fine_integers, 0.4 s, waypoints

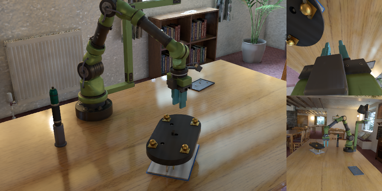R 356 201 127, -3 6 -100, -100 -2 3, 30. Camera 1268 -612 718, -74 52 -42, 58 81 -2
35603,20106,12724,-22288,21808,926,3001

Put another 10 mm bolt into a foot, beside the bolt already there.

27651,32271,10557,-23447,17836,3805,3001
